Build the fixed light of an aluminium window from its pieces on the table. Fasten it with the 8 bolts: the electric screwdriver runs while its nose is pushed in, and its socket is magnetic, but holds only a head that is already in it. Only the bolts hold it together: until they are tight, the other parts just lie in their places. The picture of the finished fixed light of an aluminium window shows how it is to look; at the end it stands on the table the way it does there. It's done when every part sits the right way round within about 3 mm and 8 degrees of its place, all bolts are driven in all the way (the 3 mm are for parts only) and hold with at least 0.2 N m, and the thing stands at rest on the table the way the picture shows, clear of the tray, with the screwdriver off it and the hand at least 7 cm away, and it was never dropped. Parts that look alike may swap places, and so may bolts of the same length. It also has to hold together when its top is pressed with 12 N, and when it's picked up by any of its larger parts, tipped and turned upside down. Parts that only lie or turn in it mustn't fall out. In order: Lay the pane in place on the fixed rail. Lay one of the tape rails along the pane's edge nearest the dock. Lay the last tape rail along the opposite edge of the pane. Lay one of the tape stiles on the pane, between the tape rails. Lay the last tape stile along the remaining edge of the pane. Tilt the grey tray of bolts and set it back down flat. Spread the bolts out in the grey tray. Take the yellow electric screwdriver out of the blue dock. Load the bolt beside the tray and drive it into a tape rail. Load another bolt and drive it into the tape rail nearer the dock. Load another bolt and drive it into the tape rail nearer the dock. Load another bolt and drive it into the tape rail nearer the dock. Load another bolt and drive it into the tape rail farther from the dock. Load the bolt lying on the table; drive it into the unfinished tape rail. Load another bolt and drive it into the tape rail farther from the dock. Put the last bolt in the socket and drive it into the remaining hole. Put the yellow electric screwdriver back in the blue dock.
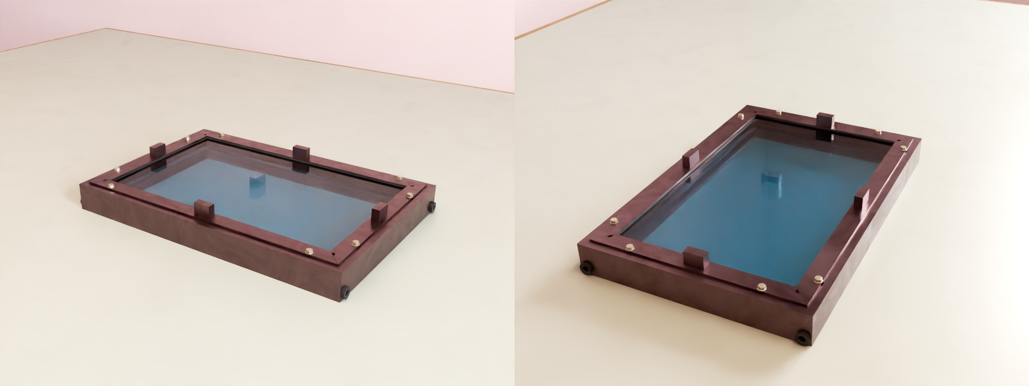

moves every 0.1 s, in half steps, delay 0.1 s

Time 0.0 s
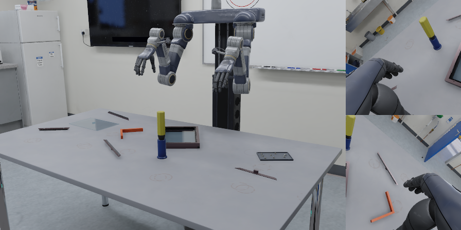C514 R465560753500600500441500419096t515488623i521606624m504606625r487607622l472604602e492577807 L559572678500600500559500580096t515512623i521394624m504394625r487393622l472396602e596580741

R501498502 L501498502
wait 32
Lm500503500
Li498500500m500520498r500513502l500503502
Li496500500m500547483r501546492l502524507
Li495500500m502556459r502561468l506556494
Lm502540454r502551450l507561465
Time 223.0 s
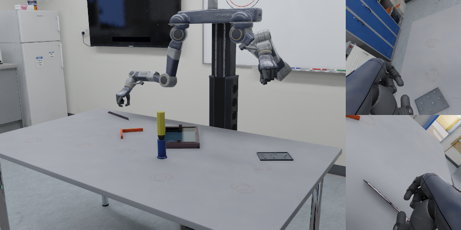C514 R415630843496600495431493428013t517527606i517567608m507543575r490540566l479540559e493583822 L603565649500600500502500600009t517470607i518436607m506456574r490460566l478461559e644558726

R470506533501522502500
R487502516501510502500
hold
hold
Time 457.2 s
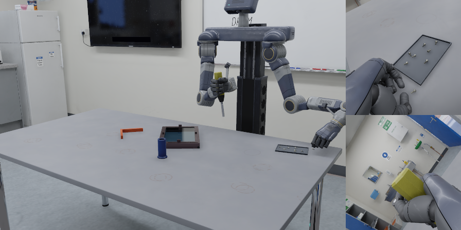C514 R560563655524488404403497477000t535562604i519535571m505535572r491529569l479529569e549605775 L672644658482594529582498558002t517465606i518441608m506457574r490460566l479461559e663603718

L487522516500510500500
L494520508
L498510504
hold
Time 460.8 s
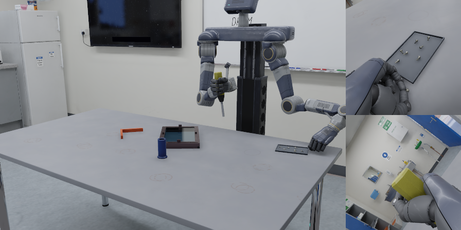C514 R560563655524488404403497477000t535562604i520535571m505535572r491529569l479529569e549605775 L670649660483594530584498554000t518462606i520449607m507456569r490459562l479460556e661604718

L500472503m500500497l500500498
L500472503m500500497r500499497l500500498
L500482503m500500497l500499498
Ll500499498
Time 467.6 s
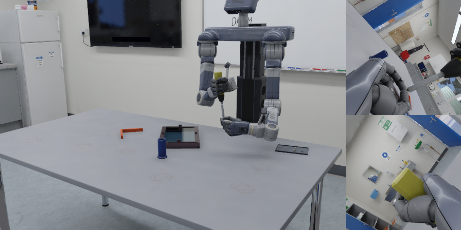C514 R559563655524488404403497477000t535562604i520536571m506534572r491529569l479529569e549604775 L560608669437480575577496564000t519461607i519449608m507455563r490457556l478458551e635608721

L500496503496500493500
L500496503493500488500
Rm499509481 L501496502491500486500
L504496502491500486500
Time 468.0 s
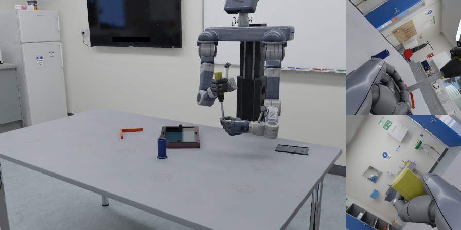C514 R559563655524488404403496476000t535562604i520536571m506534572r491529569l479529569e549604775 L560608669436486575576494564000t519461607i519449608m507455563r490457556l478458551e635608721

Rt499511493r498512478 L504496502493500488500
Rl499511476 L503496500495500491500
L500496500497500497500
Rm500509481 L498496501500500503500
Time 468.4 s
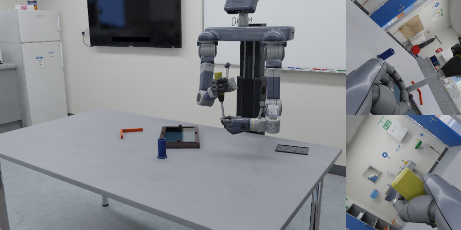C514 R560563655524488404403497476000t535562604i520535571m505534572r491529569l479529569e549604775 L560608669435495576576490565000t519461607i519449608m507455563r490457556l478458551e636608721

Rr499512478 L498494504
L500492506
L498488507
L498486507
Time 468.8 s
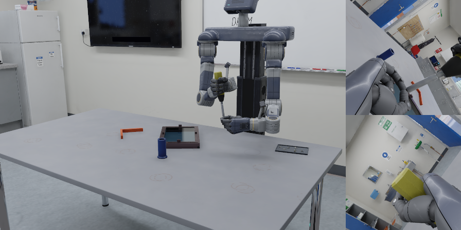C514 R560563655524488404403497476000t535562604i520535571m505534572r491529569l479529569e549604775 L560607669435494576576491565000t518461607i519449608m507455563r490457556l478458551e636608722

L497488505501500502500
L498490504
hold
hold
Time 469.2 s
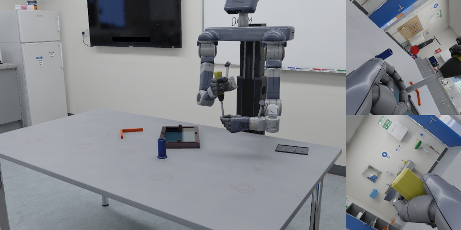C514 R559562655524489404403497476000t535562604i520535571m505534572r491529569l479529569e549604775 L560606669435493576576491565000t518460606i519449608m507455563r490457556l478458551e636608722

hold
hold
L500500503
L500504500500500500500
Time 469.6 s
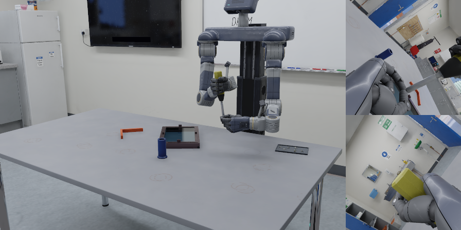C514 R560562655524489404403497476000t535562604i520535571m505534572r491529569l479529569e549604775 L560606669435493576576491564000t518460606i519449608m507455563r490457556l478458551e636608722

L502506499501500502500
L502504499501500504500
hold
L501500502500500500500
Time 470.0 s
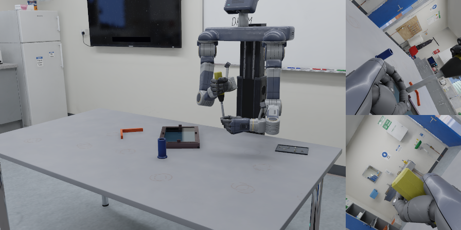C514 R559563655524488404403497476000t535562604i520535571m505534572r491529569l479529568e549604775 L560607669435491576576492564000t518461607i519449608m507455563r490457556l478458551e635608721

hold
hold
L500498503
Rl500511476
Lt503488492i503512491
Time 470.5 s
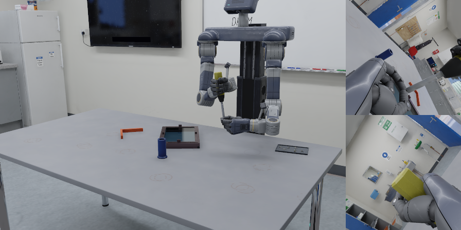C514 R560563655524488404403497477000t535562604i520535571m505534572r491529569l479529568e549604775 L560608669435491576576492564000t518461607i519449608m507455563r490457556l478458551e635608721

Rm500509481 Lt503491494i502509493
Lt502493496i501507495
Rl499511476 L500500503t502494497i501506496
L500504503t502495498i501505497
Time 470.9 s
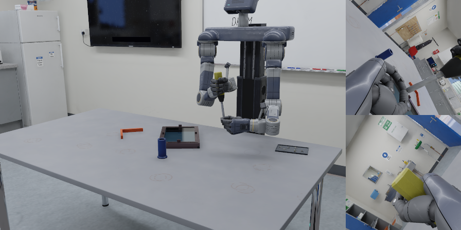C514 R560563655524488404403497477000t535562604i520535571m505534572r491529569l479529568e549604775 L560608669435491576576492564000t519461607i521449608m507455563r490457556l478458551e635608721

L501508502t501496498i499504497
L503514503500496500500t501496498i501503498m500500501r500501501l501500501
L504514502499490498500t500497498i500503498m500500502r500501502l501500502
L504512505498482501500t499497498m500500503l501501502
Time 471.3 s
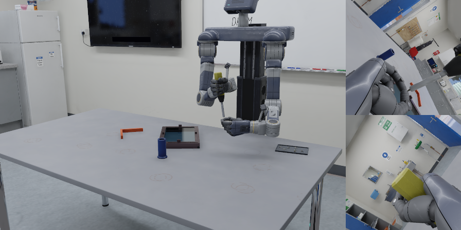C514 R560563655524487404403497476000t535562604i520535571m505534572r491529569l479529568e549605775 L560610668434491574575492566000t519460607i520450608m507455563r490457556l478458551e635608722

L504508505497472505500m500501503r500501502l500501502
L502506506495466507500i500501499r500501502l500501502
L502502506495464507500t499498499m500501502
L502500506498466507500m500500502r500500502
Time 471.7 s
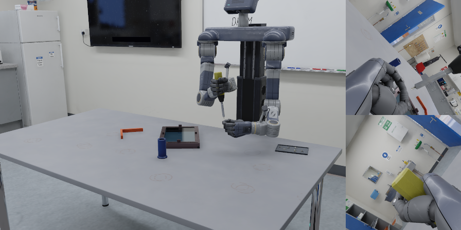C514 R560563655524488404403497477000t535562604i520535571m505534572r491529569l479529568e549604775 L561612668418490556556497583000t519460606i520450607m507456566r490458559l478460554e638611736

L501500504498472507500l500500501
Ri500509481l498511476 L500500503498482504500
Lm500500501
hold
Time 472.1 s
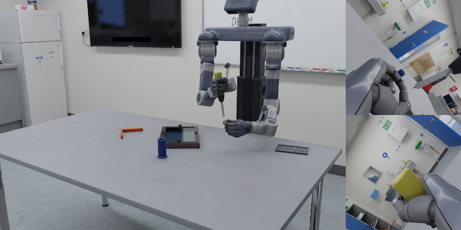C514 R559563655524488404403497477000t535562604i520535571m505534572r491529569l479529568e549604775 L561612668411488544544500590000t518460606i520450607m507456568r490458560l478460555e639611743

Lr500501501l501500501
hold
hold
Rl499512476
hold
Ri501509481
hold
hold
hold
hold
Rm501510482
hold
hold
hold
Rm500510482
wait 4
Rt498511494
R498496504 L503502500
R491492511500504500500m499510482 L510510497499500498500
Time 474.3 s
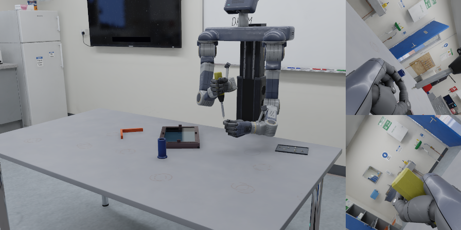C514 R559563655524488404403497477000t535562604i520535571m506534572r491529569l479529568e549604775 L561612668411488544544499590000t518460606i520450607m507456569r490459561l479460556e639611743

R480496520498508501500 L512518493496502493500
R463518534497516505500l498511476 L500520494489508478500
R446538545494522508500 L487518498483514462500
R440550553491524508500 L480518498480518451500
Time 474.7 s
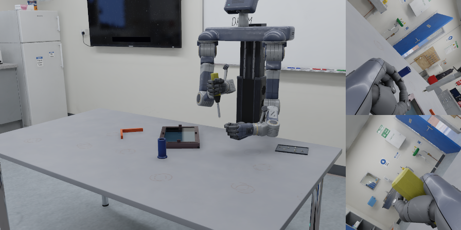C514 R551567661513485402401493488000t535562604i520535571m505534572r491529569l479529568e549607782 L561618666413505549549498587000t518460606i520450607m507456569r490459561l479460556e638611739

R439554554490526506500 L476520497477518448500
R436556551491526505500t498512492 L473520496476518447500
R438556547492526506500 L473518496477518448500
R444554545492524506500 L476516497478516453500
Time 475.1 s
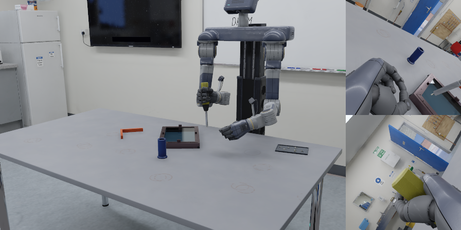C514 R537579672495478403401488507000t535562604i520535571m505534572r491529569l479529568e550610792 L556624665430545556559491580000t518460606i520450607m507456569r490459561l479460556e636610729

R456550537492518506500m500510482l499512476 L477516498482514460500
R476540528493512504500r499513480 L484512500487510472500
R491532521493506501500 L490506501490506482500
R500524513494502500500 L497502503495504491500
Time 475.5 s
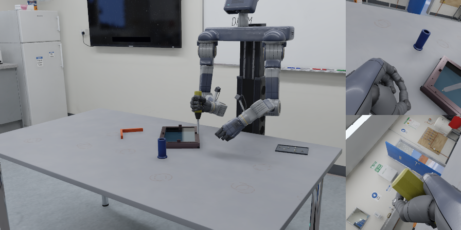C514 R530588678487472405403486517000t535562604i520535571m505534571r491529568l479528567e550610796 L553628664446564555562486577000t518460606i520450607m507456569r490459561l479460556e634608723

R502516509496500501500
R501506504t499511493
L500498503
hold
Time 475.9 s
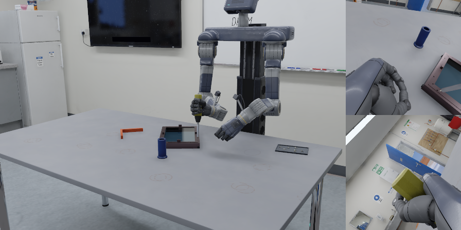C514 R530591680487469406403486518000t535562604i520535571m505534571r491529568l479528567e550610796 L553628664449566555563485576000t518460606i520450607m507456569r490459561l479460556e634608722

Rm501510482
R501496502502500499500
Rr499513481
hold
Rm500510482
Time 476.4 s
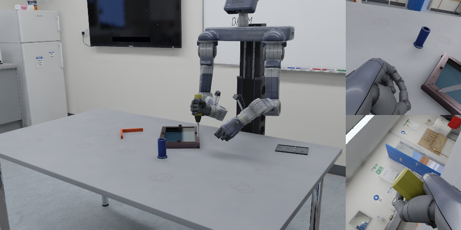C514 R530591680487469406403486518000t536562604i520535571m506534571r491529568l479528567e550610796 L553628664449566555563485576000t518460606i520450607m507456569r490459561l479460556e634608722

hold
Rl498512477
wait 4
R498500501
R493502498
R490502495r499513482
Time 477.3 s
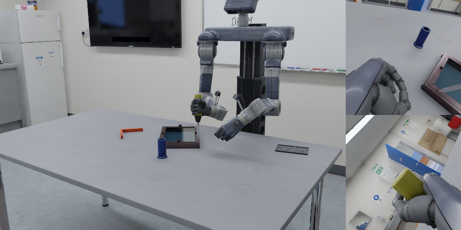C514 R530591679487469406403486518000t536562604i520535571m506534571r491529568l479528567e550610796 L553628664449566555563485576000t518460606i520450607m507456569r490459561l479460556e634608722

R489502496l499512477
R493502498
hold
hold
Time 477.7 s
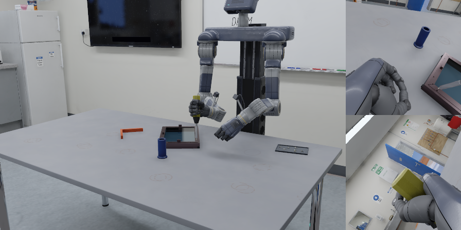C514 R528592678487469406403486518000t536562604i520535571m506534571r491529568l479528567e550610795 L553628664449566555563485576000t518460606i520450607m507456569r490459561l479460556e634608722

R500498503
hold
hold
R501500502m500510483
hold
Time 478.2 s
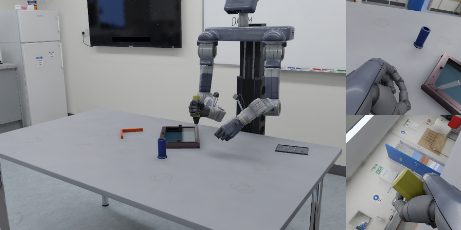C514 R528593678487469406403486518000t536562604i520535571m506534571r491529568l479528567e550610795 L553628664449566555563485576000t518460606i520450607m507456569r490459561l479460556e634608722

Rt498511493
Rr498513482
hold
R500498503
hold
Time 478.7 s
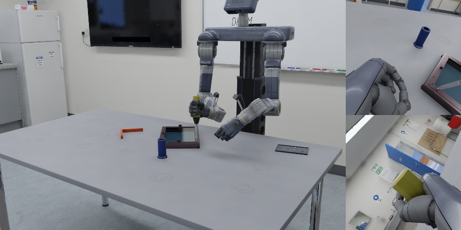C514 R528593678487469406403486518000t535562604i520535571m505534571r491529568l479528567e550610795 L553628664449566555563485576000t518460606i520450607m507456569r490459561l479460556e634608722

R500500503
hold
Rr499513482
R501500502
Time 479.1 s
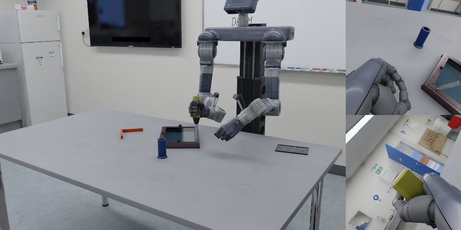C514 R528593678487469406403486518000t535562604i520535571m505534571r491529568l479528567e550610795 L553628664449566555563485576000t518460606i520450607m507456569r490459561l479460556e634608722

hold
hold
hold
R501502502
R500502503
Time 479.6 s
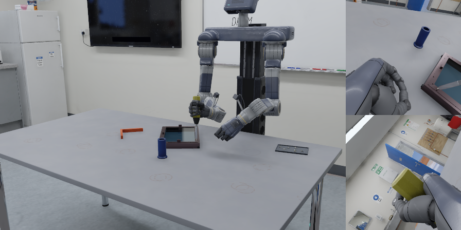C514 R528593678487469406403486518000t535562604i520535571m505534571r491529568l479528567e550610795 L553628664449566555563485576000t518460606i520450607m507456569r490459561l479460556e634608722

R500498503
hold
hold
Rl498512477
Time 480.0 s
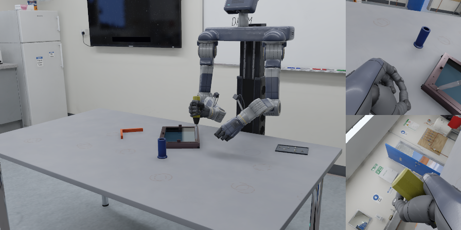C514 R528593678487469406403486518000t535562604i520535571m505534571r491529568l479528567e550610795 L553628664449566555563485576000t518460606i520450607m507456569r490459561l479460556e634608722

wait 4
R501494502
R501488502502502499500
R501486502l499512477
hold
